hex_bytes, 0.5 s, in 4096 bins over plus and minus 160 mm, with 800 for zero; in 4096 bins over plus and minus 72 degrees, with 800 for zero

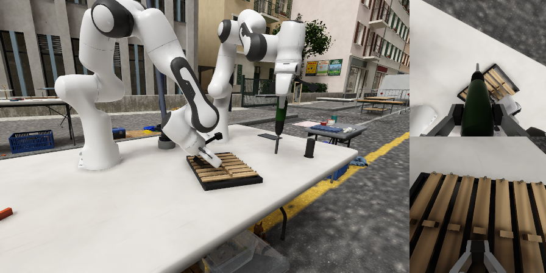R 47 315 792, 66 69 29, 41 -1 -91, 0. L 297 65 757, -2 100 0, -45 0 -90, 38. Camera 355, 0 25 97, 100 -2 0

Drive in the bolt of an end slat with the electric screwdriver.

800800800800800800FFF571AD79F48038018A5A75
